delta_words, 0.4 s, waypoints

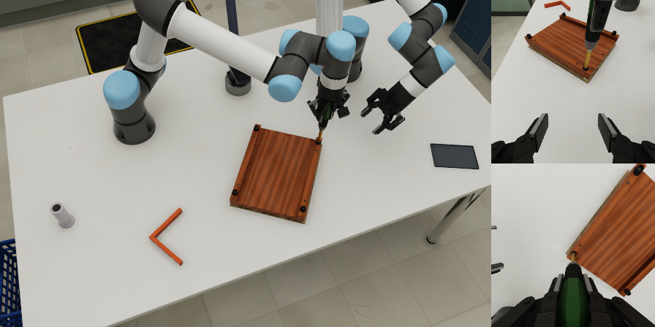R 247 1030 863, 1 100 1, -93 1 -35, 28. L 410 1090 884, -60 77 -23, -35 0 93, 71. Camera 1228, 0 83 55, 100 0 0

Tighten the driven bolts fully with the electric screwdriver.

R down 6 away 1 tipaway 1 close 28 L near 1 tipaway 0 close 1
